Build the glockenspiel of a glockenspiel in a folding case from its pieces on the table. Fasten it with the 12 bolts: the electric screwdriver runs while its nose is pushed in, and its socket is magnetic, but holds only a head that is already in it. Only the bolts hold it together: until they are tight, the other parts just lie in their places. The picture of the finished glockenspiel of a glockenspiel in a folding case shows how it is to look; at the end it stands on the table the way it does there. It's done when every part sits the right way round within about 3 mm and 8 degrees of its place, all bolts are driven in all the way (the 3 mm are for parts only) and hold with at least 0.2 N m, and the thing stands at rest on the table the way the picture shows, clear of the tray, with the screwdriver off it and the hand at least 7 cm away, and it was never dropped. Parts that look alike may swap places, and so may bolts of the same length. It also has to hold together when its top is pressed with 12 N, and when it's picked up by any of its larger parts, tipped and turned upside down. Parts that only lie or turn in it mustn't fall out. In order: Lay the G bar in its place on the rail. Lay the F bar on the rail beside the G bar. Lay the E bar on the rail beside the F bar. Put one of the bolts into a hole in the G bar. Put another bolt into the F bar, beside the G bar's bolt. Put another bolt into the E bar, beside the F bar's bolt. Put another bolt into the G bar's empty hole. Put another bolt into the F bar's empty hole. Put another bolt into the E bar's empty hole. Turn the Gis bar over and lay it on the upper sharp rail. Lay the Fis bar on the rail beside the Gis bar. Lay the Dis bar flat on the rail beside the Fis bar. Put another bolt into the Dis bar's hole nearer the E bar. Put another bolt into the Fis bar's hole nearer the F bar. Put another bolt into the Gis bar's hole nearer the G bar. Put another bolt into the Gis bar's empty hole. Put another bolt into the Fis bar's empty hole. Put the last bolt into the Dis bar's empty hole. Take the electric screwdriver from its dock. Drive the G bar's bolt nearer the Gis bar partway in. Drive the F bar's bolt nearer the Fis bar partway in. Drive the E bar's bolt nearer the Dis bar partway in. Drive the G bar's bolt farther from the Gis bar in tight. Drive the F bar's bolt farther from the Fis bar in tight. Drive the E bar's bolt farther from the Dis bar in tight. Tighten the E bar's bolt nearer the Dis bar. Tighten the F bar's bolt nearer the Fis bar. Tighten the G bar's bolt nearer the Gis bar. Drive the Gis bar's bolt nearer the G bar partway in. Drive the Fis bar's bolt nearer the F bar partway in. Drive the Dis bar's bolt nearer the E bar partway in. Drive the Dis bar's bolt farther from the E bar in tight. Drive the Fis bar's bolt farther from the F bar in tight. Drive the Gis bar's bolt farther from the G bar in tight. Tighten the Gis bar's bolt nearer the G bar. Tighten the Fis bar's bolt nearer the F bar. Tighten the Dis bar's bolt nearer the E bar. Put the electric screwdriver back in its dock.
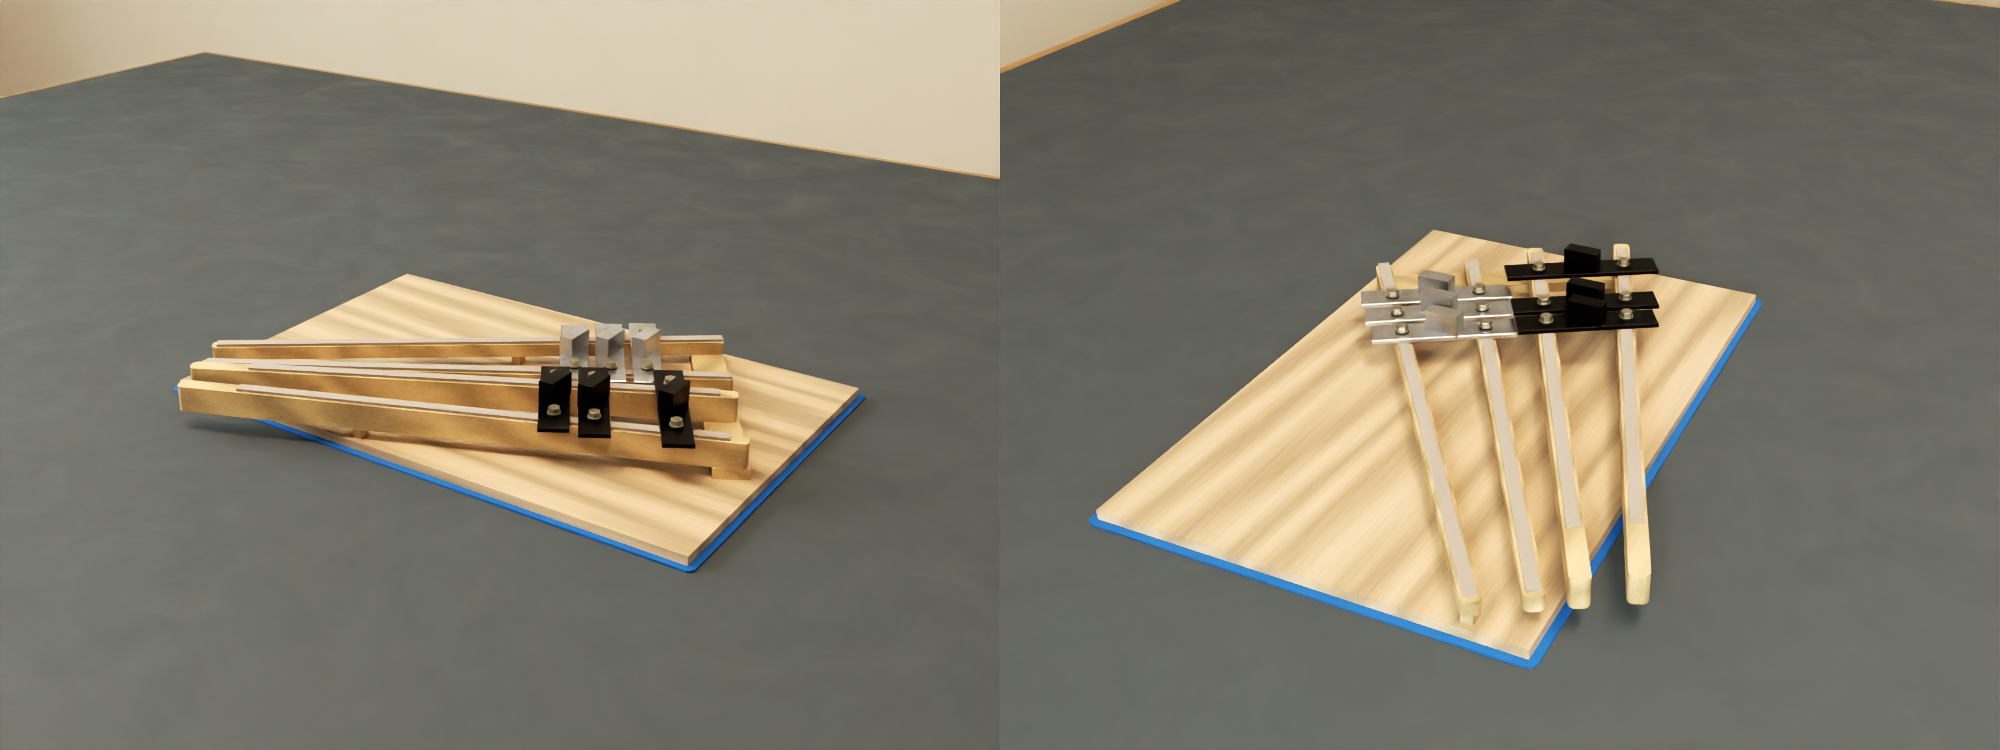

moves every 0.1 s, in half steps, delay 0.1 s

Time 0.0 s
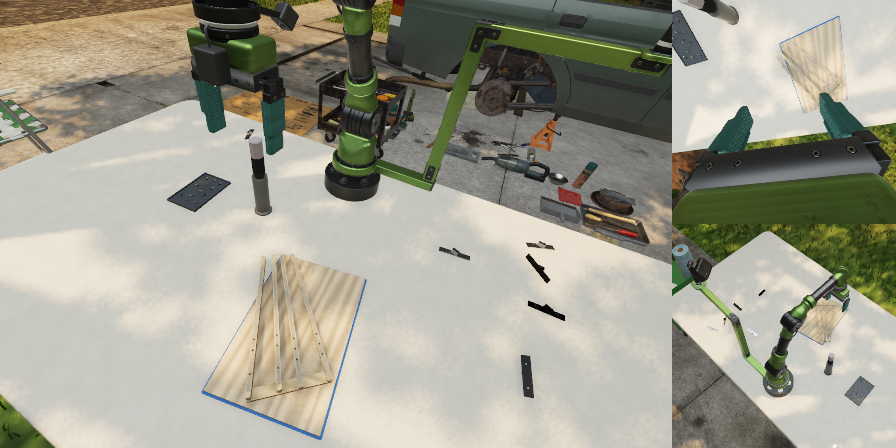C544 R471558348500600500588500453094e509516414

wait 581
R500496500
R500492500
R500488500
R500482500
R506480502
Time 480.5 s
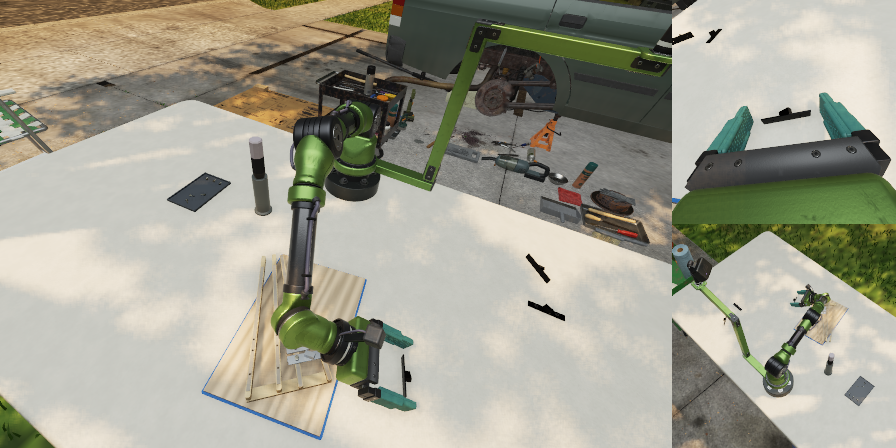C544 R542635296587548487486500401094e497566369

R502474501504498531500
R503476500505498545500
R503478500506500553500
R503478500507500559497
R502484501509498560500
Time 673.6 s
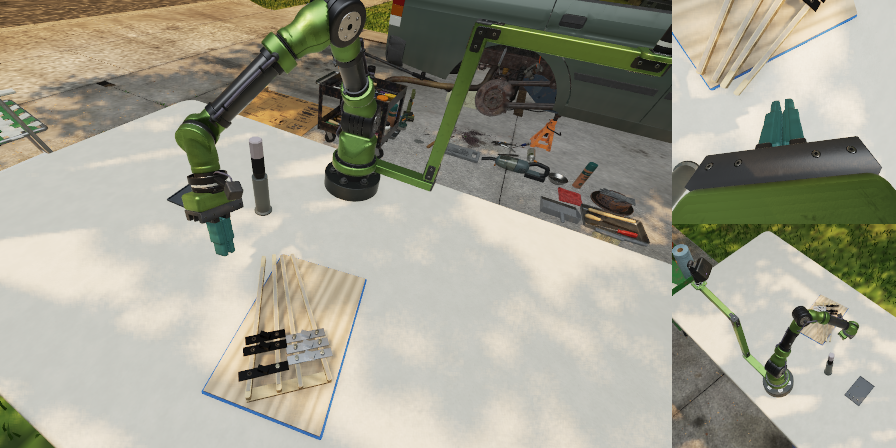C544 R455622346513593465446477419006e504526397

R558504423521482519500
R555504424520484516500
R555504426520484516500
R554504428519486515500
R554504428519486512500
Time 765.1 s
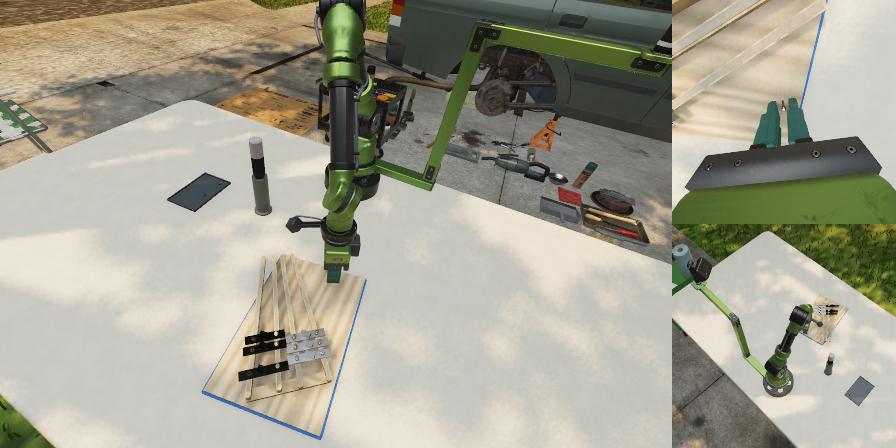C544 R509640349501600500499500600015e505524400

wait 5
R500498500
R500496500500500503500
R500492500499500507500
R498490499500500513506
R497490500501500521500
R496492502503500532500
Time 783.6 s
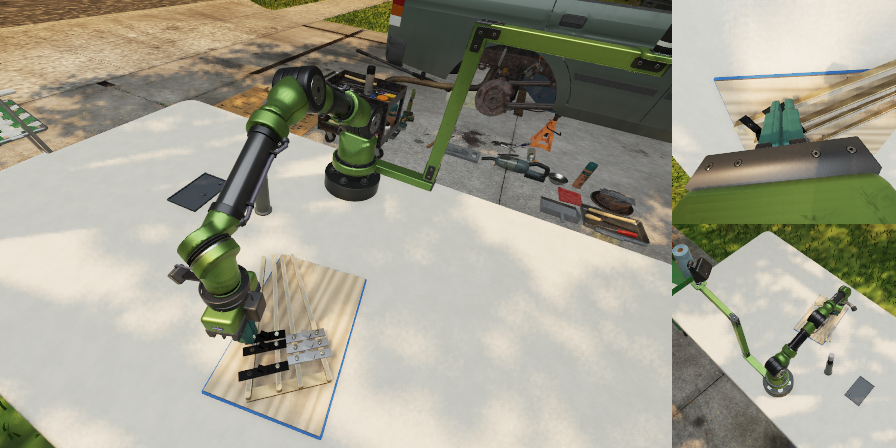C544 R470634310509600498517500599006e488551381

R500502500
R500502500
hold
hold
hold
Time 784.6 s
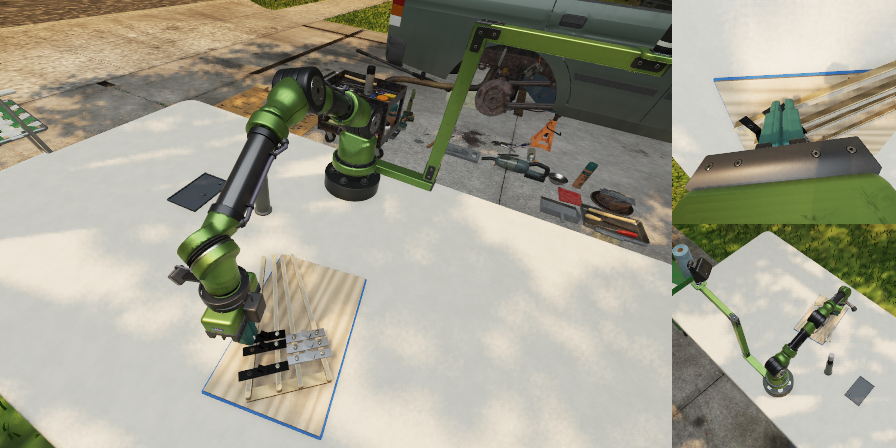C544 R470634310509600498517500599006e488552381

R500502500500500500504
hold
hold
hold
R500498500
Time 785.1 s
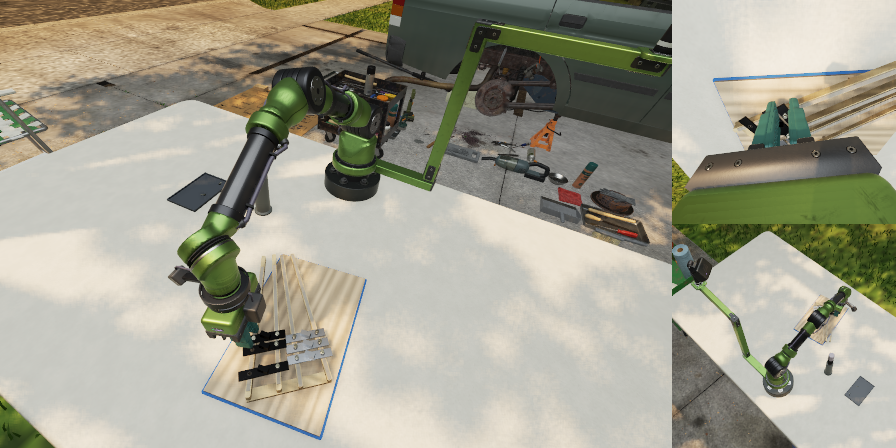C544 R470634310509600498517500599019e488552381

hold
hold
R500500500
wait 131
R500496500
R500492500
R500486500
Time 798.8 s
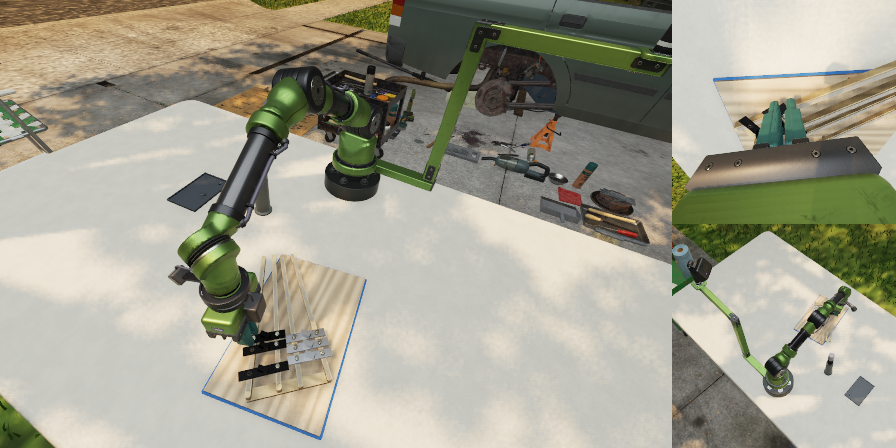C544 R470634310509600498517500599010e488551381

R499480502
R498476506500502500500
R493474515500504500503
R488472531503508500500
R483472548503510500500
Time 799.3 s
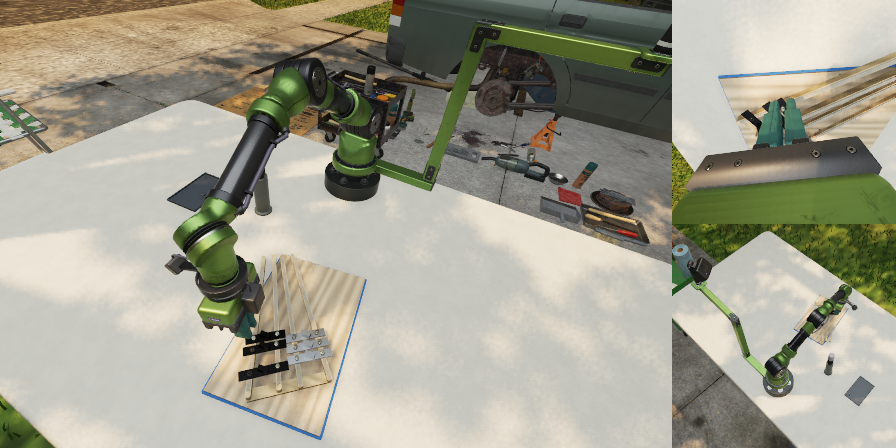C544 R470628311509600498518500598010e488548383

R475474564503514500500
R469474575504518501500
R468472579504520501500
R469472582504520501500
R469472585504522501500
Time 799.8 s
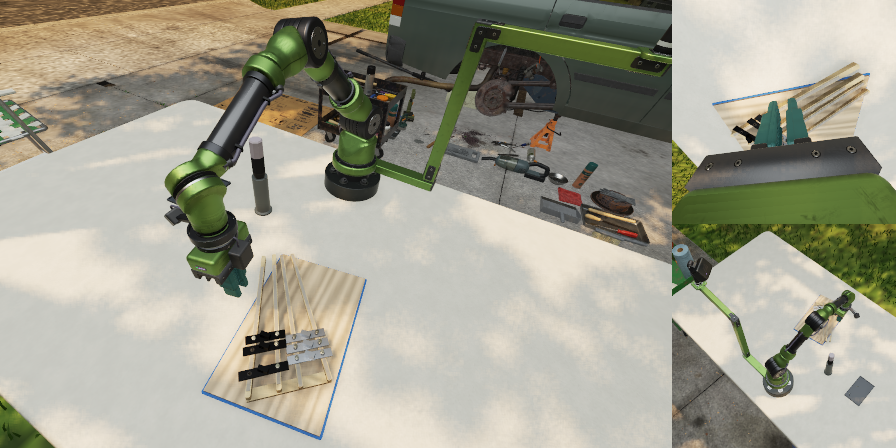C544 R463621329509600499532498595013e488535395

R468472587506524499500
R465472587506524499500
R465472587506526502500
R468470587506528502500
R468470587507528501500
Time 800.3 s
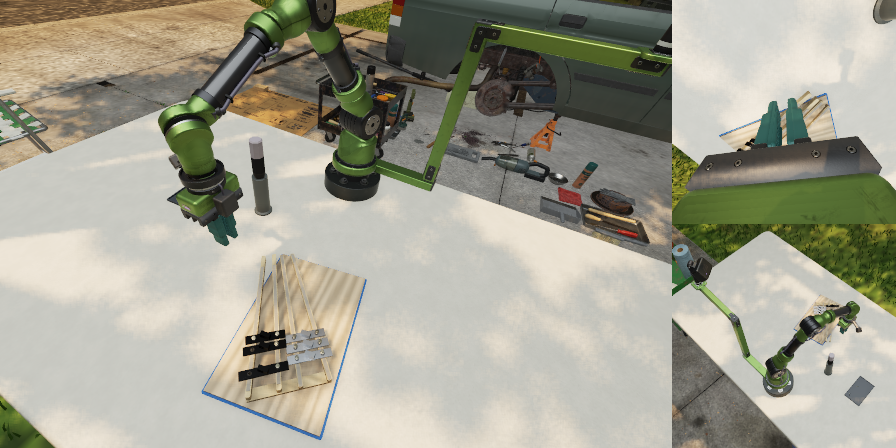C544 R454613352508600501553495585013e490524410

R466470585507528501500
R466472585506530502500
R469478585506532502500
R469484585506532502500
R468490587506534502500
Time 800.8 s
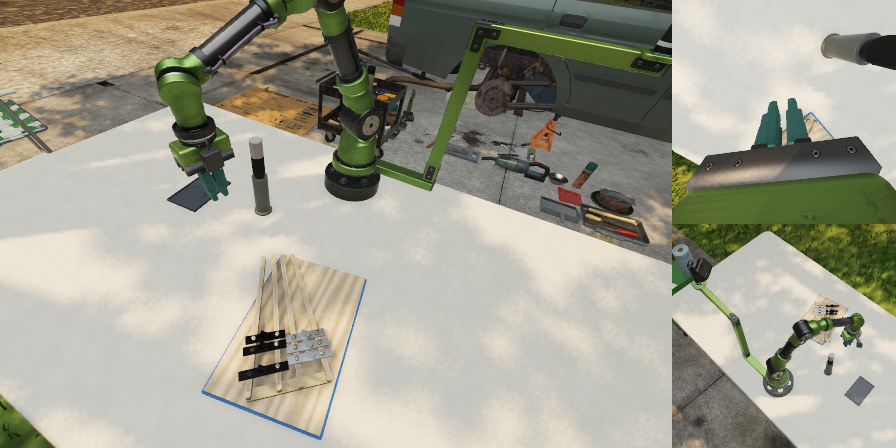C544 R445606376507600504575492566013e495518420

R467494588506536502500
R467496588508536503500
R467498588508536503500
R466504585506534505500
R468516579505532504500
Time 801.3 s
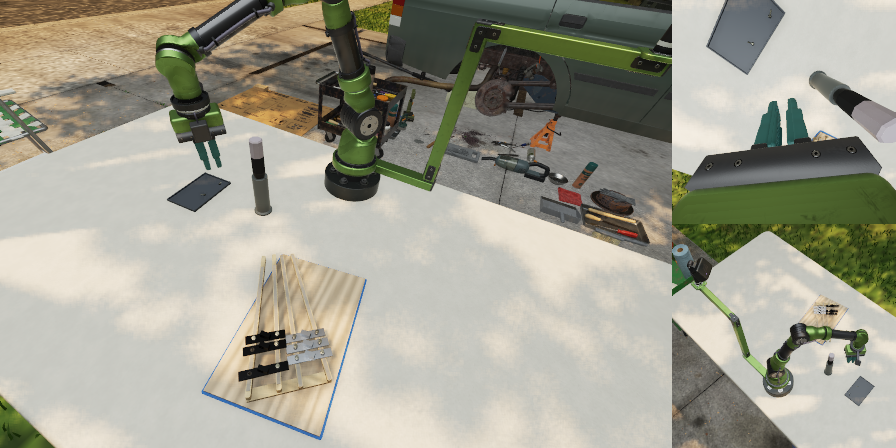C544 R436604400506600507593491537013e497516427

R472532572505530504500
R475550561505526504500
R481566551505520504500
R484578543503518502500
R484580536503516502500
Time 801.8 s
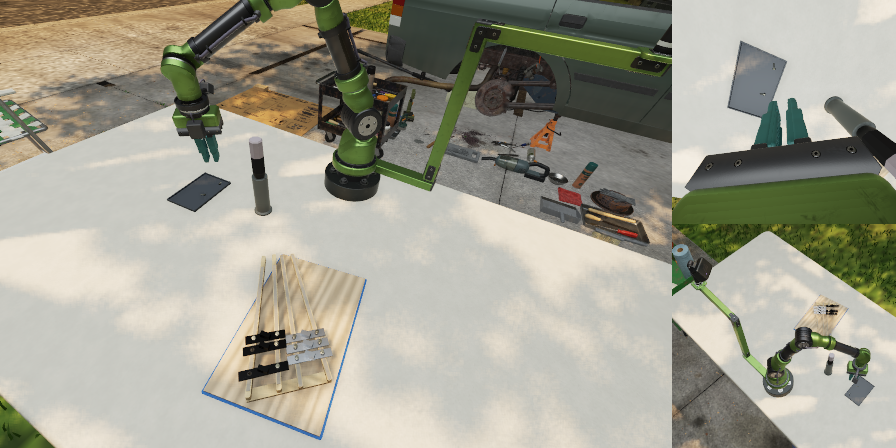C544 R429615419505599510599494511013e491518428

R488572531502512501500
R493558522500508503500
R495542513500506503500
R498526506
R500512503
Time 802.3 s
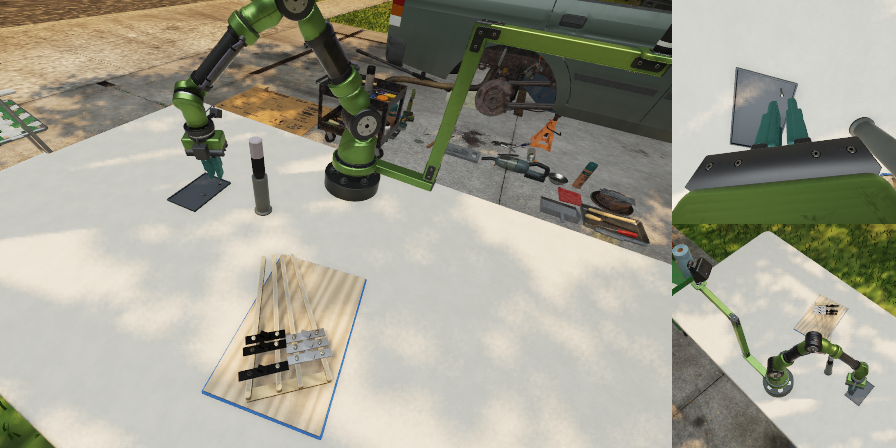C544 R426632426505599511600495501013e481524427

R500504500
hold
hold
hold
hold
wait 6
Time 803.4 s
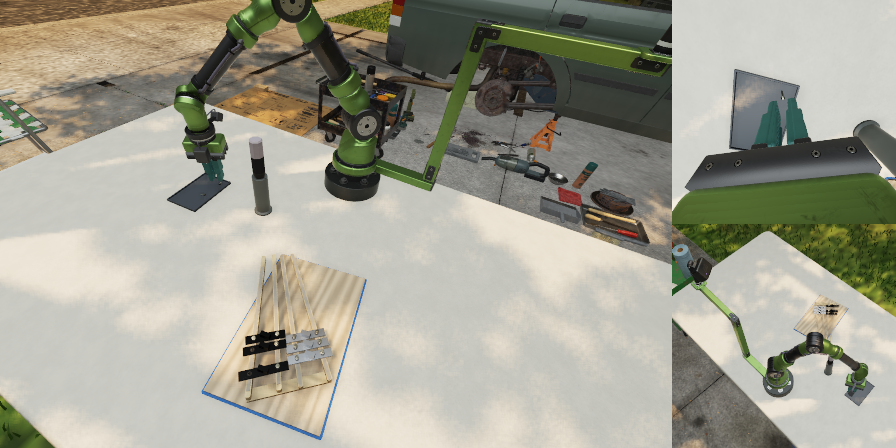C544 R426634426505599511600495500013e480525427

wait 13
R499504507
R500510513
R500514516
R502516514
R500518513
R500520510
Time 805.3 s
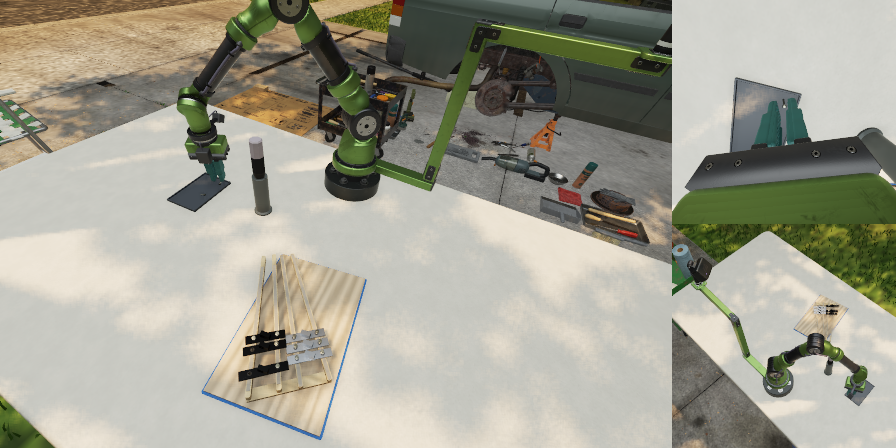C544 R426637429505599511600495501013e479526428

R501516506
R502512501
R500508500
R500504500500500500487
hold
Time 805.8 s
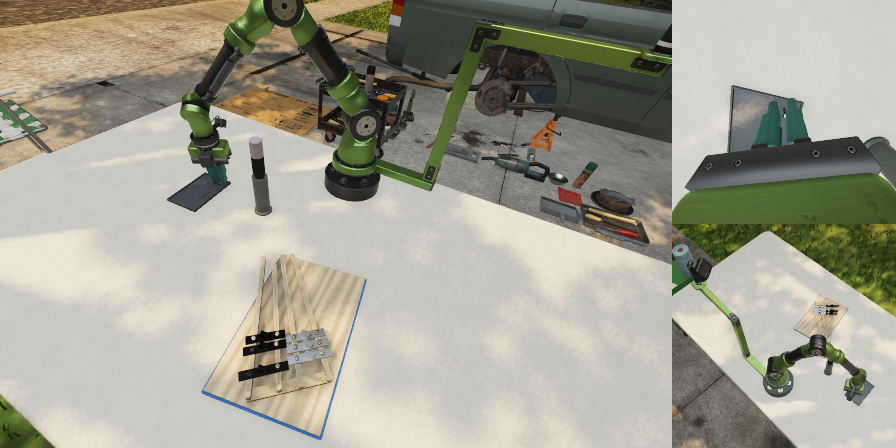C544 R426641431505599511600495500013e476527428

hold
hold
hold
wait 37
R500498500
R500494500
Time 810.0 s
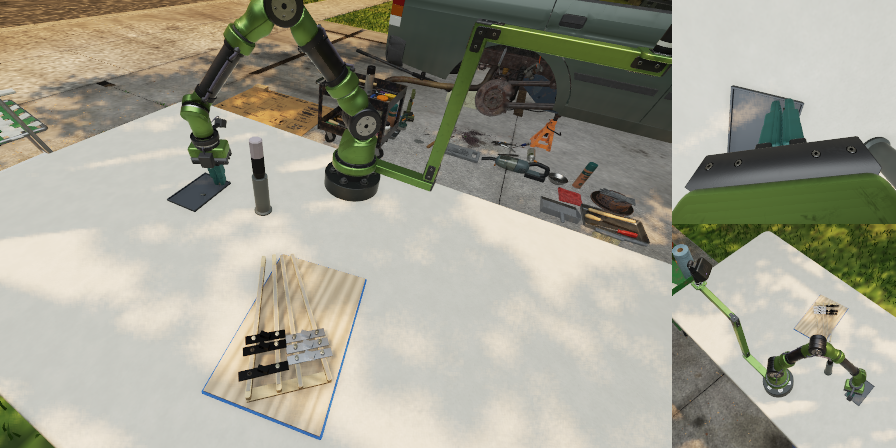C544 R426641431505599511600495500006e476527428

R500490500
R498486499
R501478498
R502470497
R506460492500496500500
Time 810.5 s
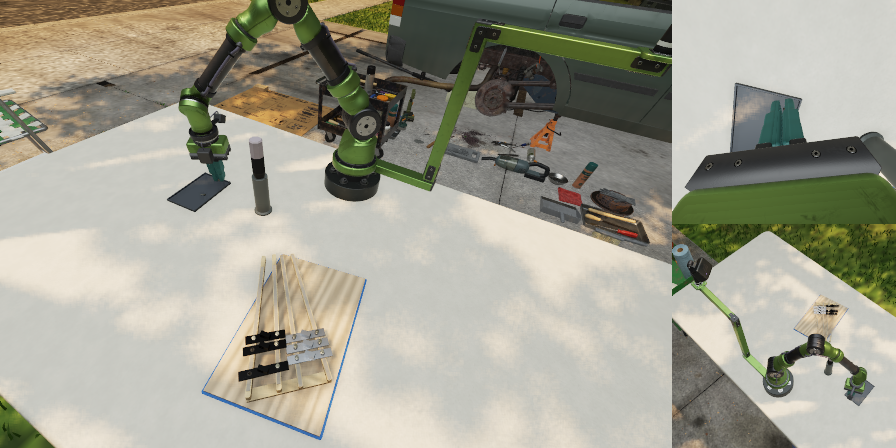C544 R426636430505599511600495500006e478526428

R511448489501494498500
R519432482500492497500
R524420476498490499500
R527414473498488499500
R528414471498488499500
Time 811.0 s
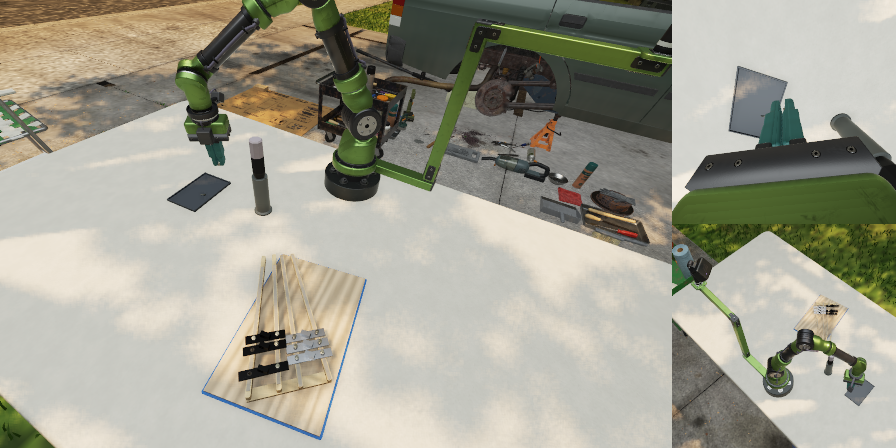C544 R430619426504599510600495508006e490519430

R529414469498486499500
R531414471500486497500
R529416469500486497500
R528420464497484498500
R530430458497482498500
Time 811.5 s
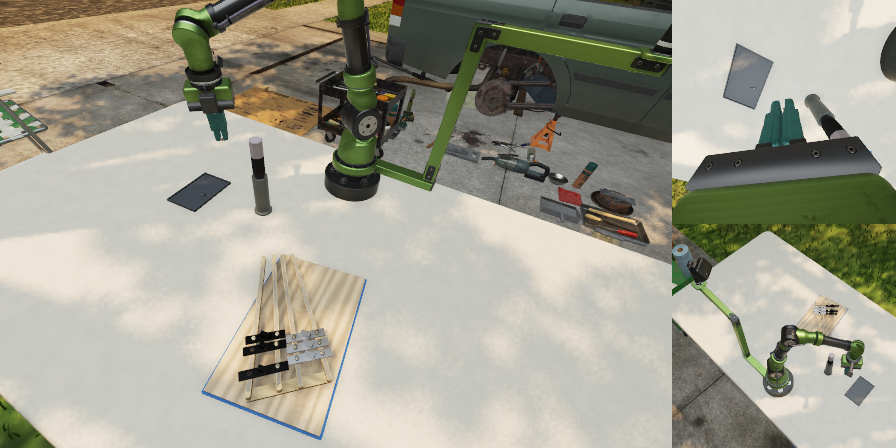C544 R438595417504599510598494521006e505513433

R531438451497478498500
R533454442497472498500
R536472434497468498500
R541486428497466498500
R545496423496464499500
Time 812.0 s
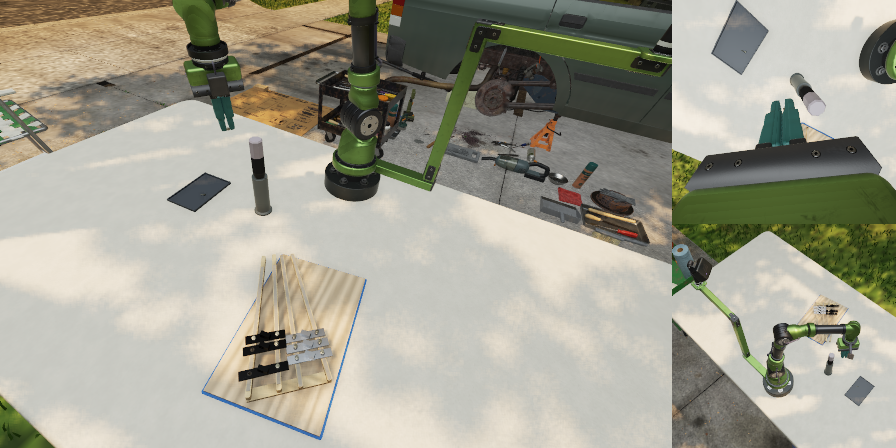C544 R448582402504600508589493545006e513511434

R546506425496464499500
R548514429496464499500
R551526435496466499500
R550538443496470499500
R548548449497472498500
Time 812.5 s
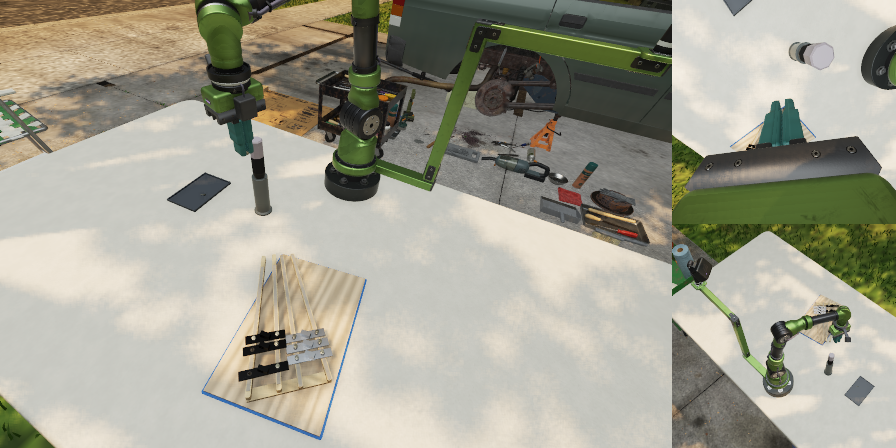C544 R461586383502600506569495572006e514511432

R547554453498472499500
R549556457497472500500
R552556459497472500500
R552556462496474499500
R554558464496474499500
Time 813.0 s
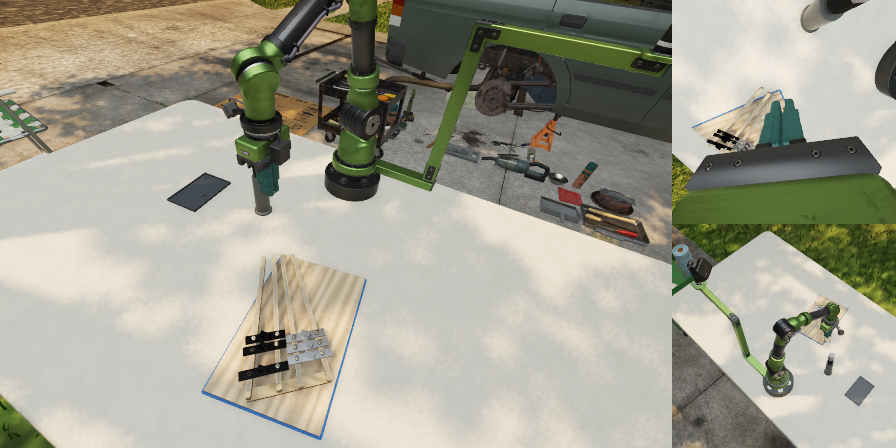C544 R475601370501600504548496588006e513512428

R556558465497474500500
R557558469497472500500
R557558469497472500500
R556558468497474500500
R555560462497474500500
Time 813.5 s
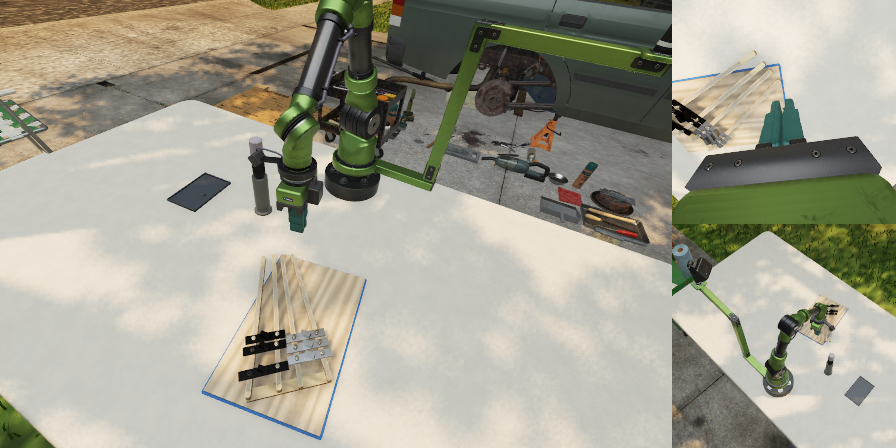C544 R490617361500600502524498597006e510514421

R555564459497472500500
R551560461497476500500
R543554465497480500500
R532546472498484499500e485524458
R520538480498490499500
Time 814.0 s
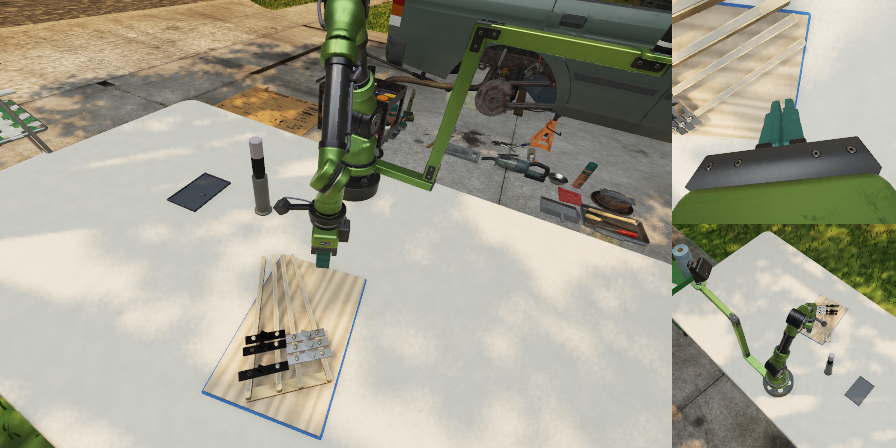C544 R503633351500600501502499600006e506520406

R510528490
R502520497500498500500
R500514500
R500510500
hold
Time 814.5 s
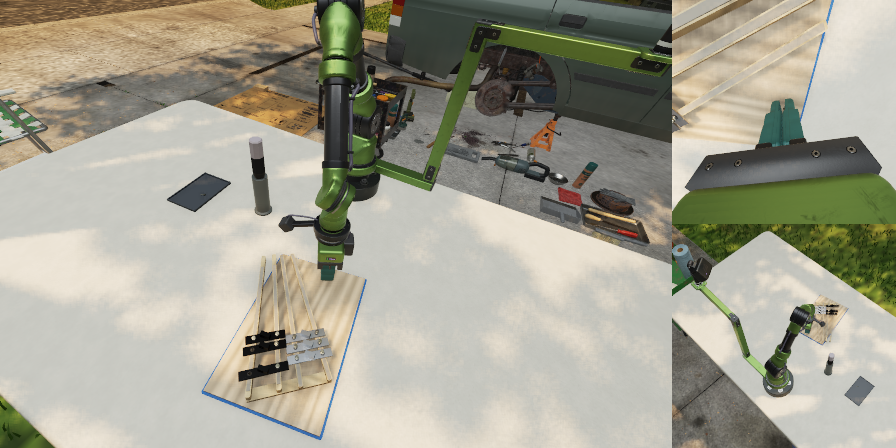C544 R505640349500600500498500600006e504524400

hold
hold
hold
hold
hold
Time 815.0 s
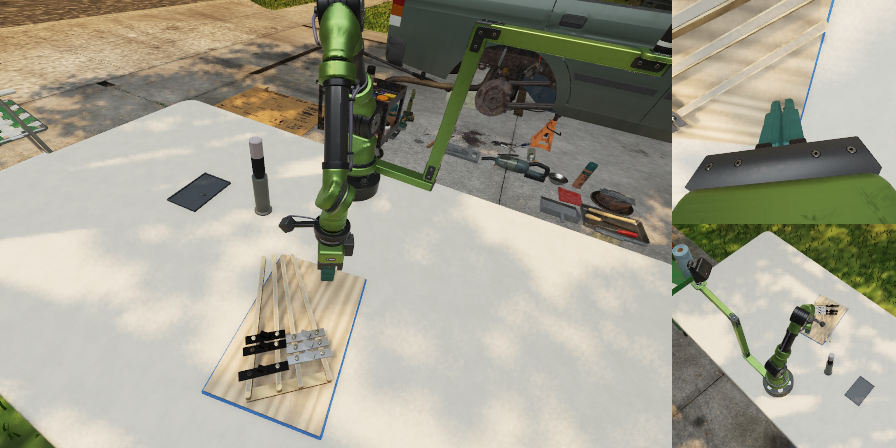C544 R505640349500600500498500600006e504524400

hold
hold
hold
R499502502500500500514
R500502503500500500509
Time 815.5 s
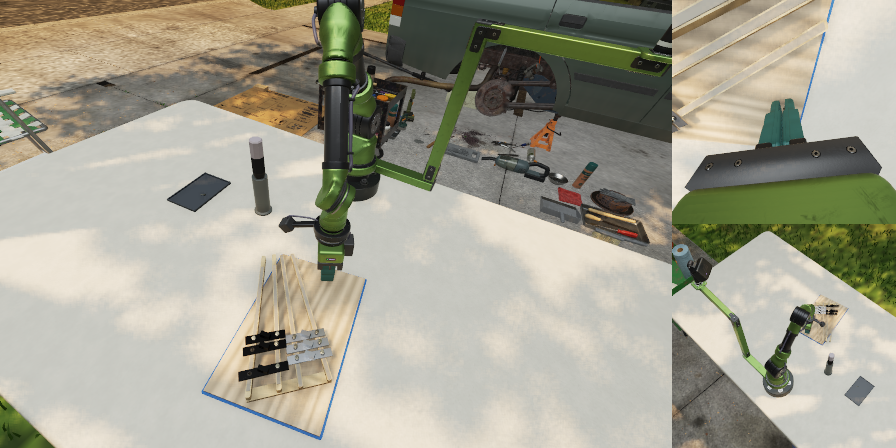C544 R505640349500600500498500600006e504524400

hold
R500502500
hold
hold
hold
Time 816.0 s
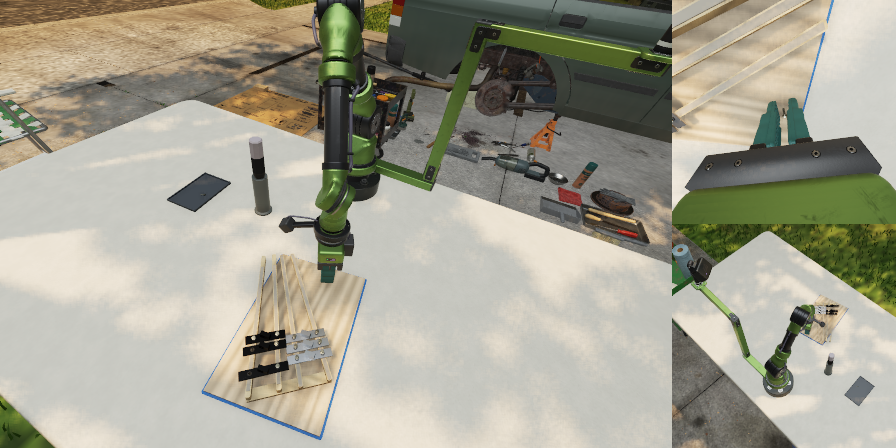C544 R506640349500600500498500600015e504524400

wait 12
R500496500
R500494500500500503500
R500492500499500507500
R500490500500500513506
R500490500501502524500
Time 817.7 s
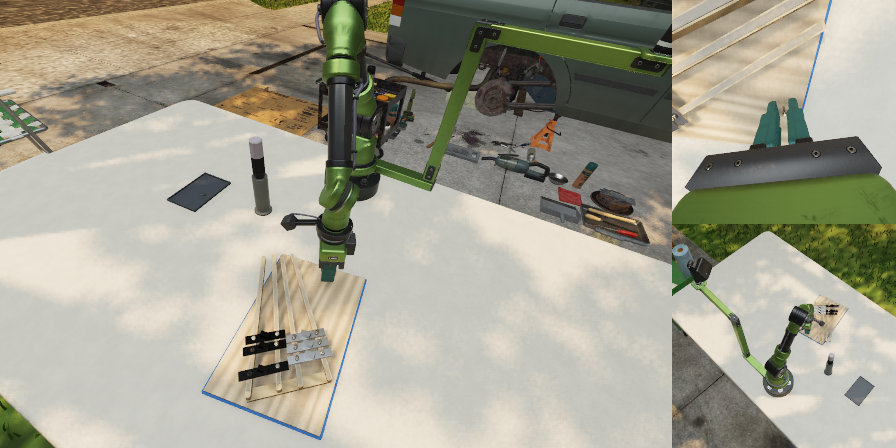C544 R506639349497600500498500600015e505523400

R499492502502502537500
R500494503501502547500
R500494503502502552500
R500494500502502555500
R500494500500502556500
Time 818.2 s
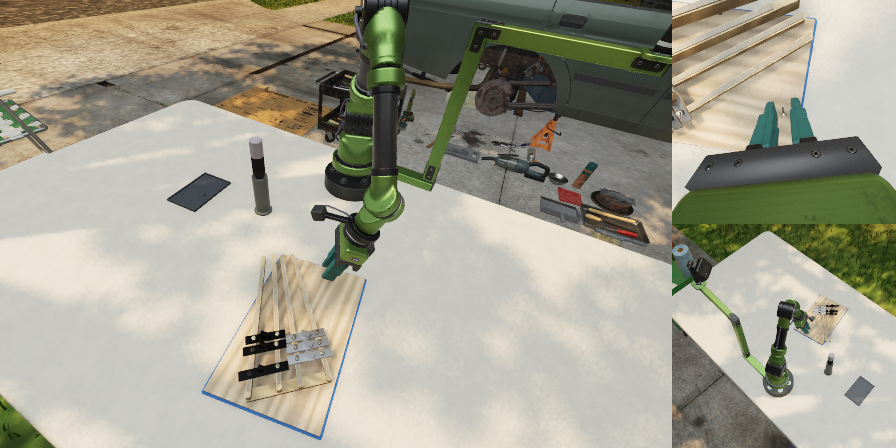C544 R506637349458591502500498600021e521523397

R502494501500502556500
R502496501500502556500
R502498501501502557500
R504498501501502554500
R504496501500502546500e560558468
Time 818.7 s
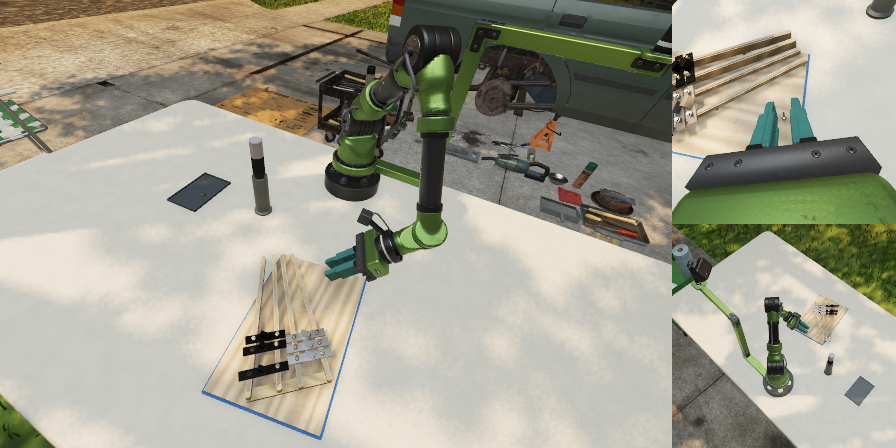C544 R506635350418557503503499600021e541534387

R504496501499500537500e538550474
R503498500500500526500
R503500500500500516500e510524487
hold
hold
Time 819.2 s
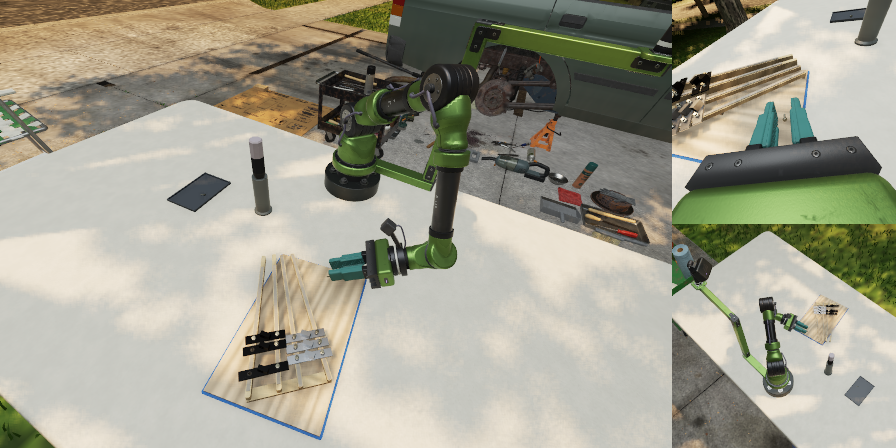C544 R507635350406534503504500600021e551545381

hold
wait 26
R498504499
R497508498
R498508496
R498508496
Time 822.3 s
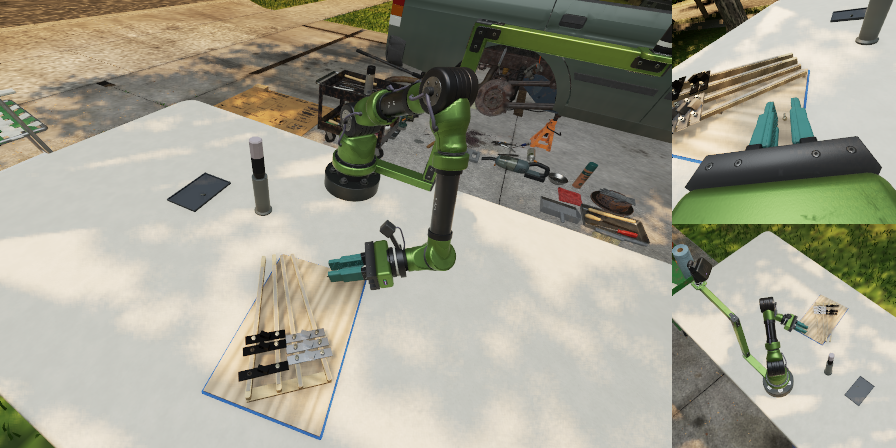C544 R507636349406534503504500600021e551546380

R498508499
R500508500
hold
hold
hold
